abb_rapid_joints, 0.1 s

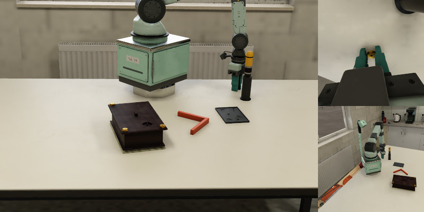R joints -52 56 -3 117 18 7 27, 258 278 12, 1 1 -100, 9 -100 -1, 20. Camera 1315 -1418 710, -62 69 -38, 74 68 2
MoveAbsJ [-52.3,56.2,-2.7,116.9,18.2,7.0,27.4], vmax, fine, tool0;
g_MoveTo 19.5;

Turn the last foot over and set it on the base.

MoveAbsJ [-52.4,55.6,-2.8,117.2,18.2,7.4,27.4], vmax, fine, tool0;
g_MoveTo 14.2;
